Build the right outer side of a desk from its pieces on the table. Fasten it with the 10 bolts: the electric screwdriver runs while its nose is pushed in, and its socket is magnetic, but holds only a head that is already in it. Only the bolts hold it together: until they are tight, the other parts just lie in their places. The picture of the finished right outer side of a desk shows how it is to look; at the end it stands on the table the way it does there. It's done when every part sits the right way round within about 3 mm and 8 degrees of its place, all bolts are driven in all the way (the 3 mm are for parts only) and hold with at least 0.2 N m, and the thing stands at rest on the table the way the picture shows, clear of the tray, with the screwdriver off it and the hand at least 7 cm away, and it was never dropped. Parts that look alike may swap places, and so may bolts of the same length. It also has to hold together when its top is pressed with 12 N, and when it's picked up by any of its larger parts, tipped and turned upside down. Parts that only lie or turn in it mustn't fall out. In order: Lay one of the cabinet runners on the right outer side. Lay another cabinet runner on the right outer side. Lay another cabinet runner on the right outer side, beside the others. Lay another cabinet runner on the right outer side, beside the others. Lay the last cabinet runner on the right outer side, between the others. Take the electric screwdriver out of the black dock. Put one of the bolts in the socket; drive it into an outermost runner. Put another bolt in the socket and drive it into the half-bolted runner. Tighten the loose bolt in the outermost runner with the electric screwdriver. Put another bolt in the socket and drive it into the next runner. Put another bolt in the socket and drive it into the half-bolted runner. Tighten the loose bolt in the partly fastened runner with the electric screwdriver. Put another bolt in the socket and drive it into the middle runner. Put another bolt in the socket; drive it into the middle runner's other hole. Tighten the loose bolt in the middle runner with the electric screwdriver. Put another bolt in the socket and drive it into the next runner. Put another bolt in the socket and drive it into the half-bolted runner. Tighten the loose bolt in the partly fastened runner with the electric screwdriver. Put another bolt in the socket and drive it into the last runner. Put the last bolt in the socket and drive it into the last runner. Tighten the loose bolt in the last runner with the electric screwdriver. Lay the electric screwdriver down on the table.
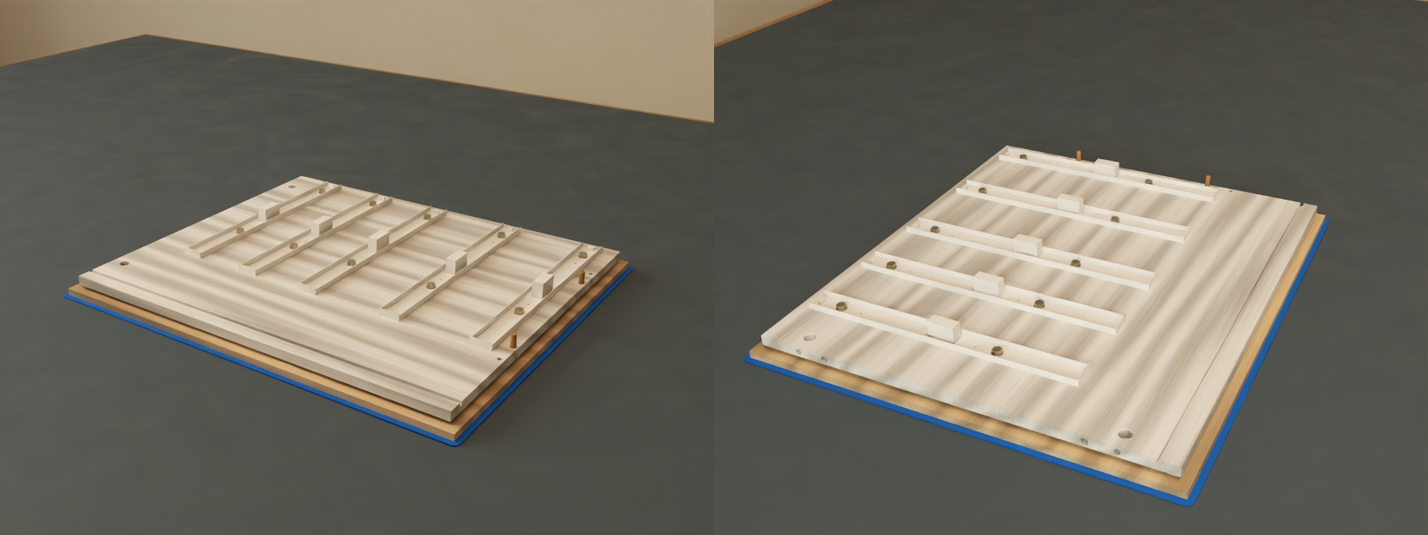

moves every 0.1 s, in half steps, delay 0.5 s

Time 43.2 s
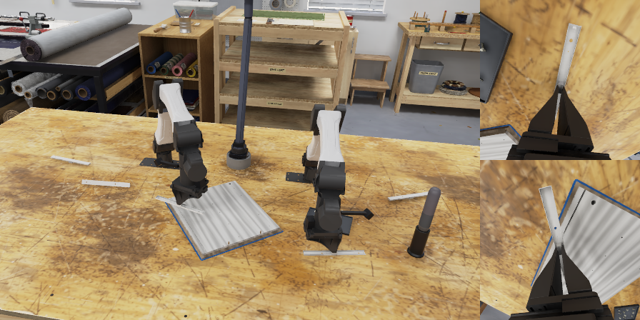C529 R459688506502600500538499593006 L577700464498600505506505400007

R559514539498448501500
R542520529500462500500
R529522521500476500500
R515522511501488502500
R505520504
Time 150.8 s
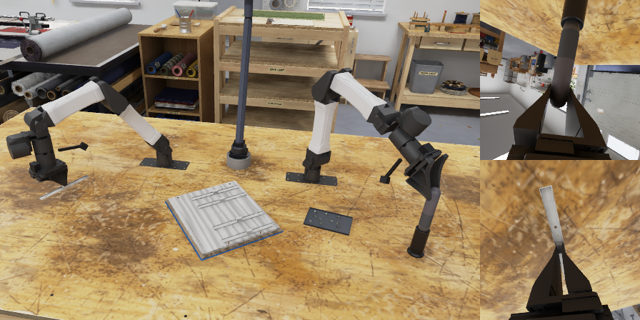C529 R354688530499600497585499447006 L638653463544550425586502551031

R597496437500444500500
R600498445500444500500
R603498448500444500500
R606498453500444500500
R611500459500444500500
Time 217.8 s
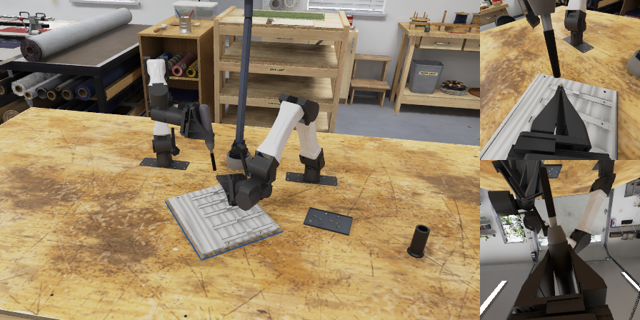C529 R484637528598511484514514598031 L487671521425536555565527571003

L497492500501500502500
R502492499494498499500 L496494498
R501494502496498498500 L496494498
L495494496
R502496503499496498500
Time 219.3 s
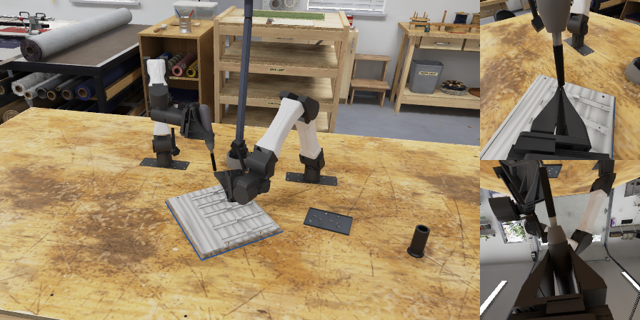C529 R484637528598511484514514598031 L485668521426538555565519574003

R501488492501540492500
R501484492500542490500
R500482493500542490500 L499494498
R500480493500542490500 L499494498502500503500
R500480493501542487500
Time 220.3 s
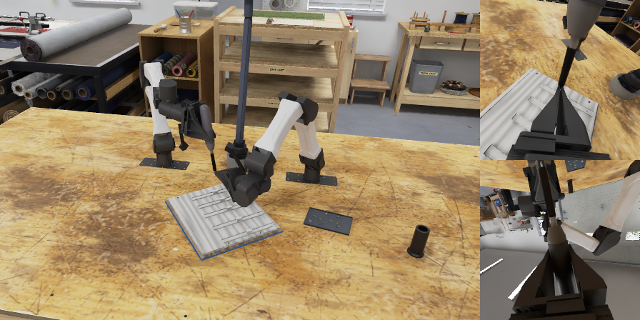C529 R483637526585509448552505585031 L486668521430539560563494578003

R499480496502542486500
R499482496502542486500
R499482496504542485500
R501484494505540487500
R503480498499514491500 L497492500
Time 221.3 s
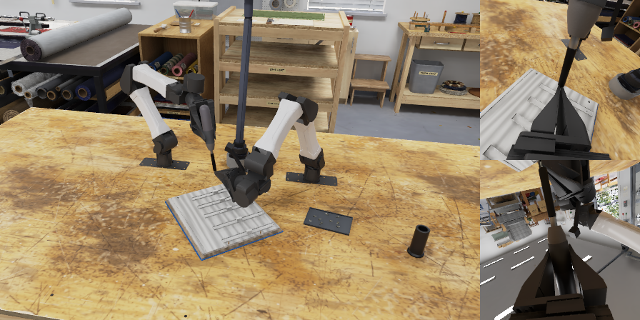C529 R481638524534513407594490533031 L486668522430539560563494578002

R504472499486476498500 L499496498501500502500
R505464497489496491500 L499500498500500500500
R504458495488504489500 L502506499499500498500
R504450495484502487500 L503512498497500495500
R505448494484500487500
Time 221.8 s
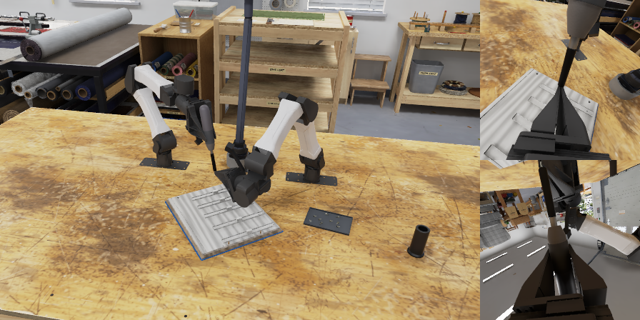C529 R483637525559509420581496559031 L486668521430539560563494578002

L503512500
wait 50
L503512500497502495507
hold
L502510499
hold
hold
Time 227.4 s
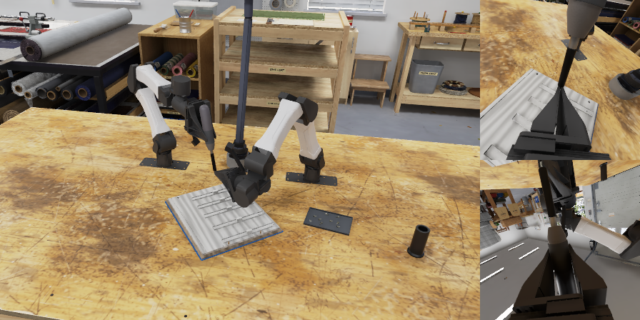C529 R483637525563509423578497563031 L486668521430539560562494578003

L503508498496500498500
R505454497 L508512494495500496500
R505462497489500491500 L513520494493500490500
R505476494492500496500 L516530491490500485500
R507498493500500503500 L517538493486500480500
R507520493509500509500 L517540493485502479500
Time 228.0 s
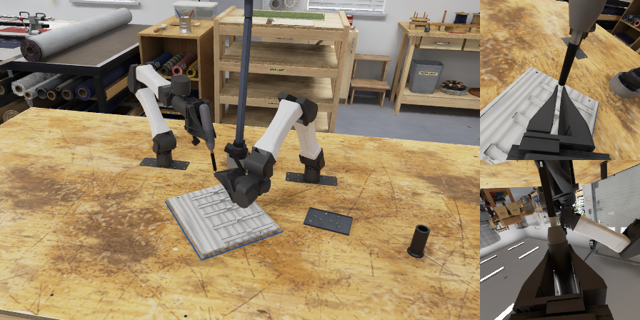C529 R483636525563508423578497563031 L486669521431540560563493578009

R509542489516500516500 L514536495485500481500
R509558484521500520500 L508528497487500485500
R509564484518500519500 L503518498490500490500
R507562485516500516500
R507544485509500509500 L500502500499500498500
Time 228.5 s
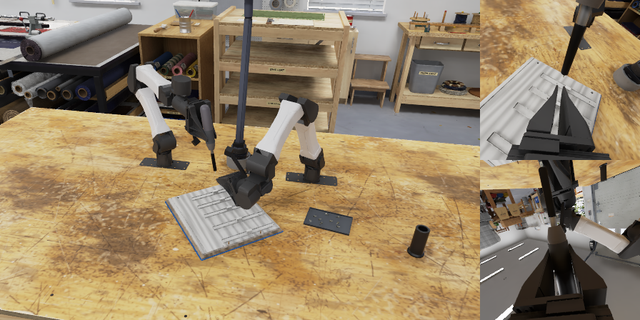C529 R483638525563511423578498563031 L488674519434550556562493578009

R509530484502498503500
R508510487
R508496487
R510486486
R510480486
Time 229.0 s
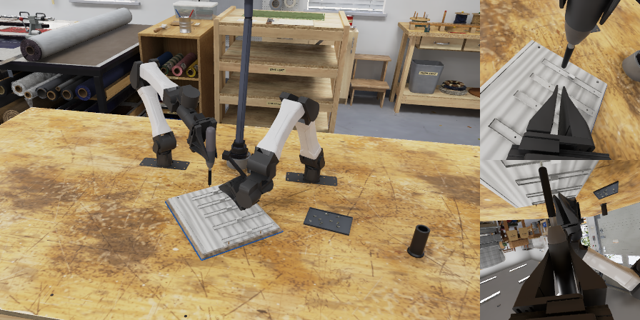C529 R483657524558539428578499563031 L490680519440561552562494579009

hold
hold
hold
hold
hold
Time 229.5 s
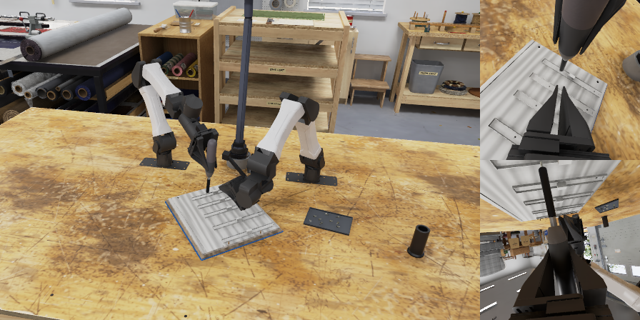C529 R483665524556546431578499563031 L490680519440561552562493579009

hold
hold
hold
hold
hold
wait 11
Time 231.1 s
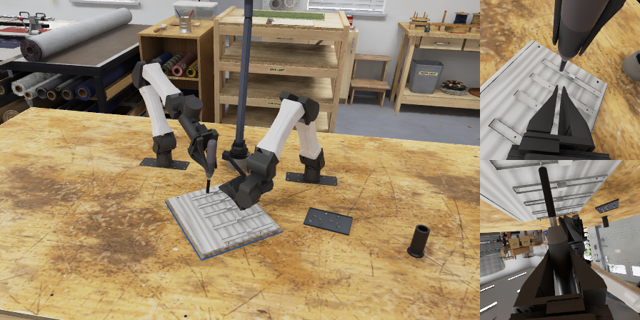C529 R483665524556546431578499563031 L490680519440561552562493579009

hold
hold
hold
hold
hold
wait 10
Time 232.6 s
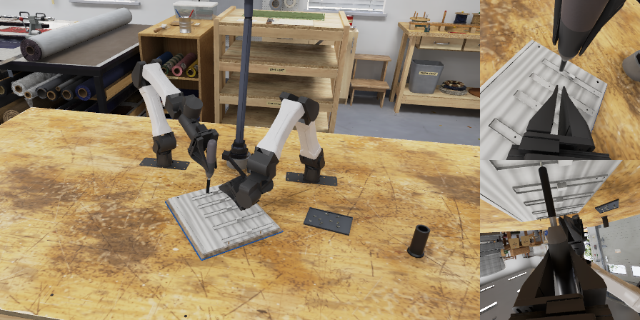C529 R483665524556546431578499563031 L490680519440561552562493579009

hold
hold
hold
hold
hold
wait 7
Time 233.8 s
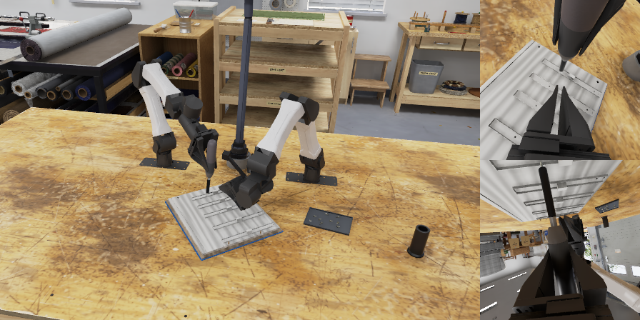C529 R483665524556546431578499563031 L490680519440561552562493579009

hold
hold
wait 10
R508476487491500494500
R506480484
R506482484
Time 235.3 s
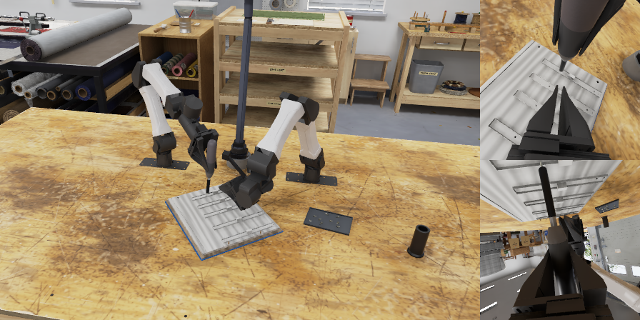C529 R483665524556546431578499563031 L490680519440561552562493579009

R507482485491500494500
R509482489
R509482489
R509482489
R510480493
R510480493
R510482493
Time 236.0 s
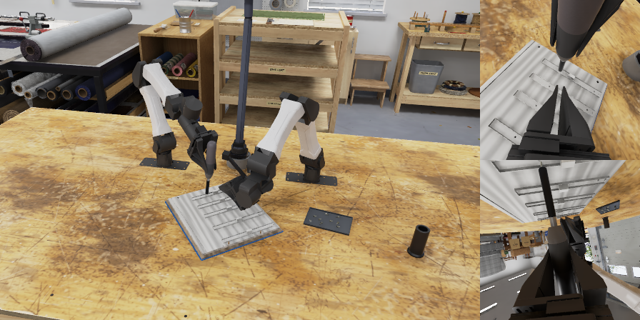C529 R483666523556547431578499563031 L490680519440561552562493579009

R508482490493500493500
R508482487
L500500500
R511482488
hold
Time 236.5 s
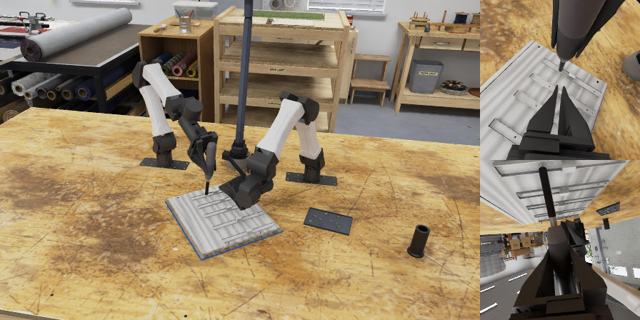C529 R483667524556547432578500563031 L490680519440561552562493579009

hold
R507478495488500489500
R499474506479500483500
R490474514473500479500
R485476518472500478500
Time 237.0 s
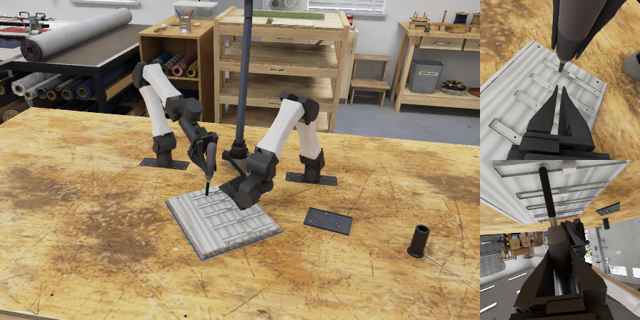C529 R483668524556547431578500563031 L490680519440561552562493579009

R490480514477500482500
hold
hold
hold
R504484495494500495500
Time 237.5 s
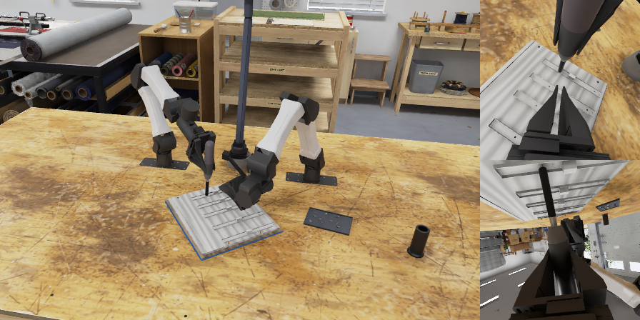C529 R481667526558539428578500563031 L490680519440561552561493579009

hold
hold
hold
hold
hold
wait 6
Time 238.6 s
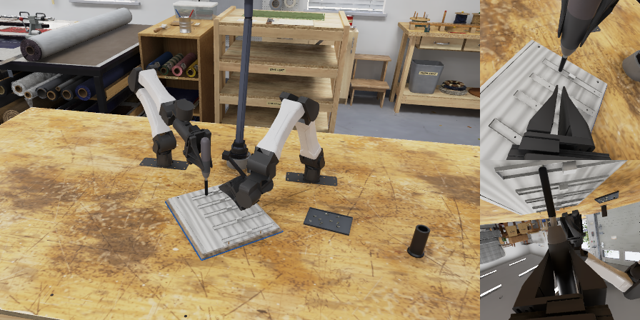C529 R479667528559530426578501563031 L490680519440561552561493579009

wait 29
R505490497 L503500498
R501502502499500498500 L511502495499496496500
R496520508507500503500 L522504487497494492500
R490540514513500508500 L539506475496490488500
R484560523521500512500 L555510467494484485500
R479576529527500518500 L573514458492480479500
R476584536531500520500 L588516455492476474500
R476580536 L600518455492472471500
L602518458491470470500
R476576536 L601518466493470469500
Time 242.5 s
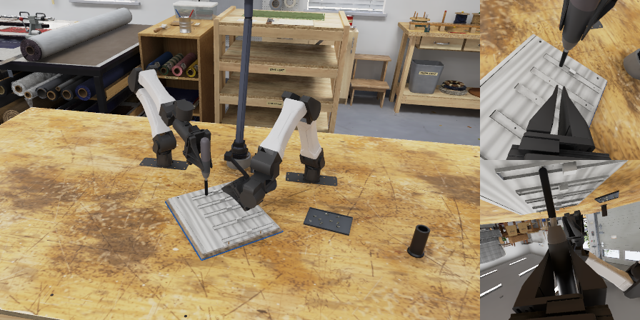C529 R479668529560530426578501563031 L494681516441565549558492581009

L601518473494470470500
L601518481494470470500
R479564529527500518500 L602518485495470469500
R488538518517500510500 L601516488495468469500
R494512509508500504500 L600514493495468469500
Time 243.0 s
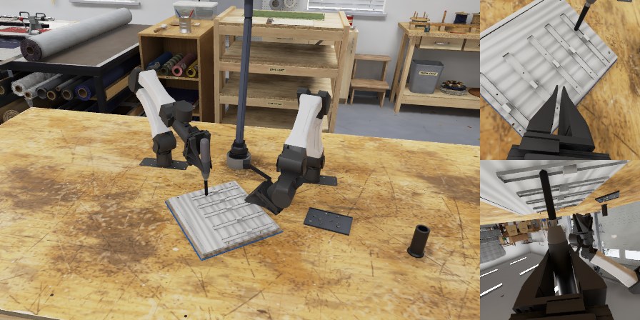C529 R479670529559531426578500562031 L514684506447579532539488592009

R500492500500500500500 L597514503497468471500
R505486497498498497500 L595516510498466470500
R503486498 L591518515498466470500
L586520518498468470500
R503490498496500498500 L579520523499470471500
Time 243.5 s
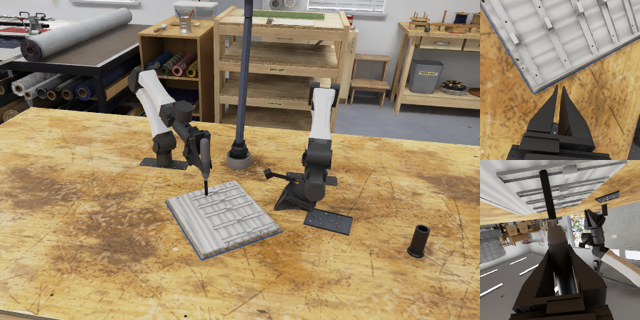C529 R479669529559531426578500562031 L537689500463591516512487598009

L569518522500472476500
L555514520499478481500
L539512514500484486500
L524512510500490490500
L512510506501494494500
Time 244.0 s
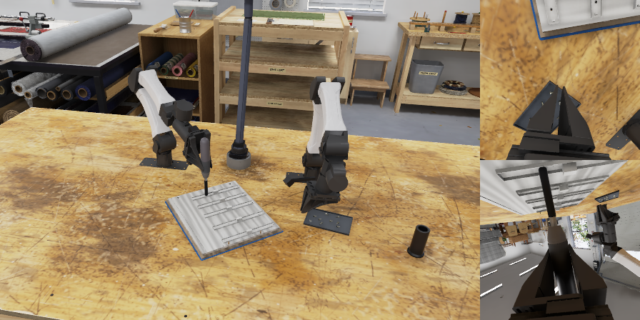C529 R479667528560530425578500562031 L559693502483598507482490598009

hold
L501502502499498498500
hold
hold
hold
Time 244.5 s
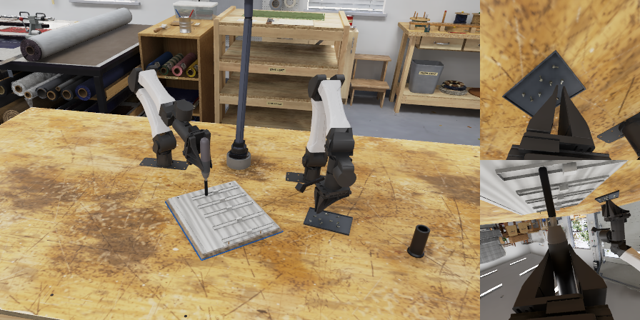C529 R479667528560530425578500563031 L571696506497600505465494594009

L502500499
hold
hold
hold
hold
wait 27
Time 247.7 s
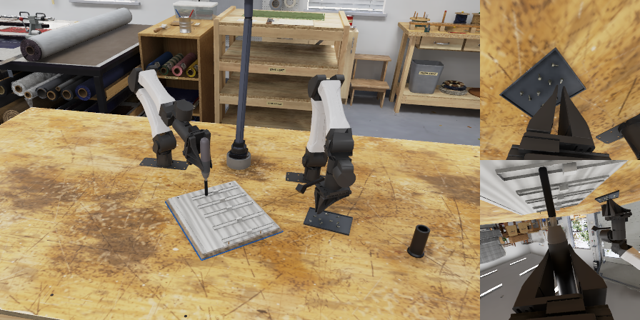C529 R479667528560530425578500563031 L571697507498600505464495593009

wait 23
L500504500500500500500
L500510500
L500516503
L500520503
L500518503
L500514500
hold
hold
hold
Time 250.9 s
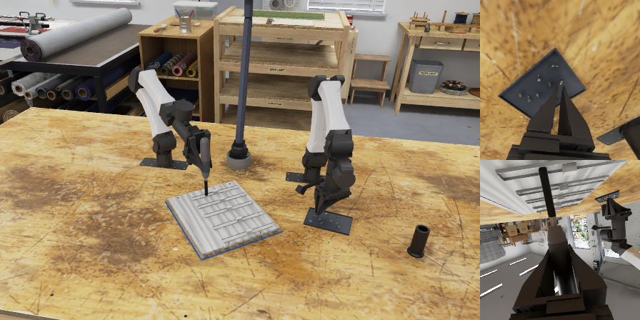C529 R479667528560530425578500563031 L571698507498600505464495593009

hold
hold
hold
hold
hold
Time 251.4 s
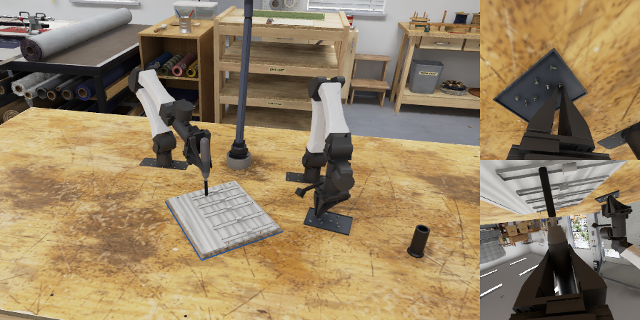C529 R479667528560530425578500563031 L571701508498600505464495593009

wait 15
L499502498500500500497
hold
L500502500500500500497
hold
L500502500500500500504
hold
R500500500500500500500 L500500500
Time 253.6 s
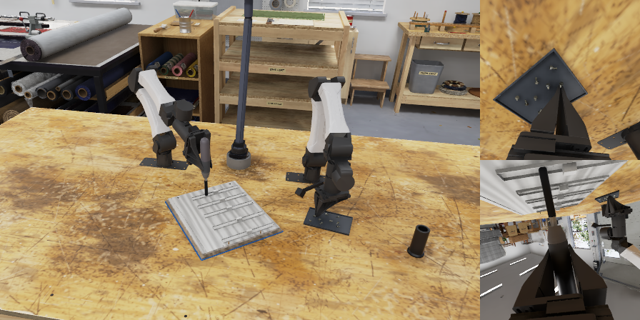C529 R479667528560530425578500563031 L571701508498600505464494593003

hold
hold
hold
hold
hold
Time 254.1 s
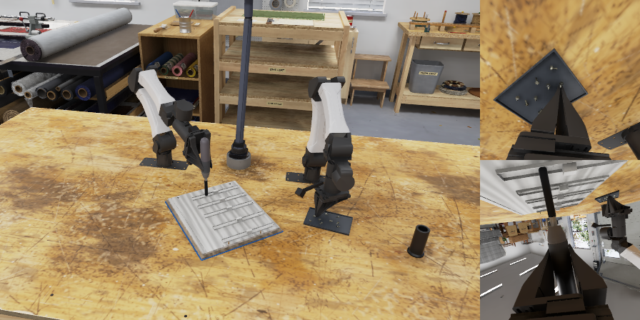C529 R479667528560530425578500563031 L571701507498600505464495593002

hold
hold
hold
hold
hold
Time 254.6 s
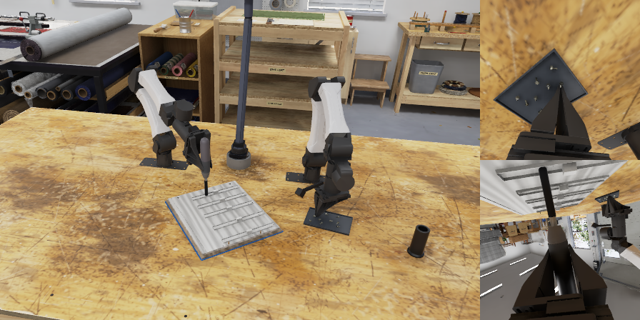C529 R479667528560530425578500563031 L571701507498600505464495593002

hold
hold
hold
hold
hold
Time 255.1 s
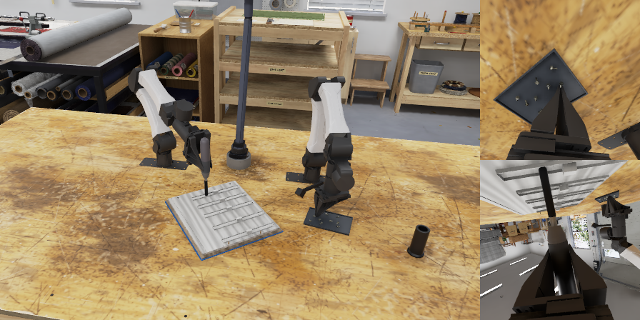C529 R479667528560530425578500563031 L571701507498600505464495593002

hold
hold
hold
hold
hold
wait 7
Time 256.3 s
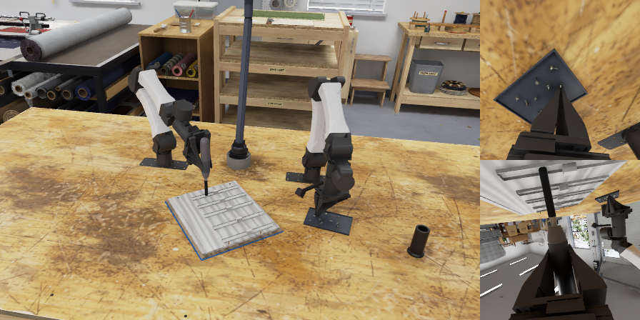C529 R479667528560530425578500563031 L571701507498600505464495593002

hold
hold
hold
hold
hold
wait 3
